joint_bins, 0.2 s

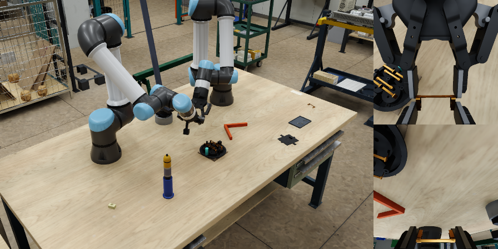R joints 17 -5 135 119 48 72, 285 -42 139, -34 60 -72, -87 -50 0, 49. L joints 41 0 149 189 78 -15, 262 -3 135, 33 -57 -75, -87 -49 -1, 46. Camera 1393 -1133 1067, -62 59 -52, 68 73 0

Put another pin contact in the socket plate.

128 128 128 128 128 128 132 128 128 128 128 128 128 176
